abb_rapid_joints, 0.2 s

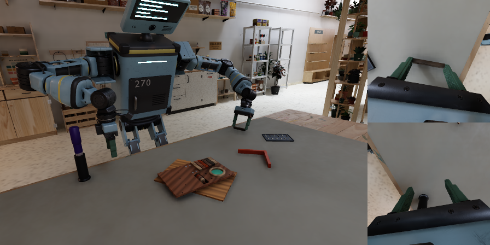R joints 105 65 -102 112 -99 76 -37, 429 -339 122, -1 0 -100, 100 -7 -1, 76. L joints 60 81 -70 95 107 -53 -77, 387 449 35, 8 -41 -91, -97 -22 1, 76. Torso joints 456. Base. Camera 1213 -500 472, -80 51 -31, 55 83 -3
T_ROB_R: MoveAbsJ [105.0,65.1,-101.9,112.4,-98.6,75.6,-37.3], vmax, fine, tool0;
T_ROB_R: g_MoveTo 76.3;
T_ROB_L: MoveAbsJ [60.1,80.8,-70.0,94.8,106.9,-52.8,-76.8], vmax, fine, tool0;
T_ROB_L: g_MoveTo 75.7;
Set_torso [456.2];
Set_base [0.0,0.0,0.0];

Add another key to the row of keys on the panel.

T_ROB_R: MoveAbsJ [105.1,65.1,-101.8,112.4,-98.5,75.7,-37.3], vmax, fine, tool0;
T_ROB_L: MoveAbsJ [62.6,77.3,-72.8,85.0,120.0,-59.6,-99.1], vmax, fine, tool0;
T_ROB_L: g_MoveTo 64.2;
Set_base [0.2,-0.1,0.0];
